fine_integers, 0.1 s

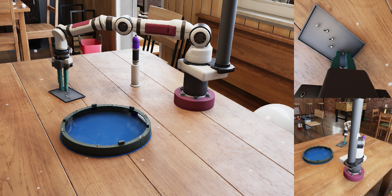R 462 -347 15, 4 4 -100, 73 -68 0, 14. Camera 787 1018 585, -44 -80 -41, -88 47 3
46165,-34718,1549,-28571,-12407,-793,1379

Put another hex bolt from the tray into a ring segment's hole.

46105,-34745,1364,-28571,-12419,-788,1410
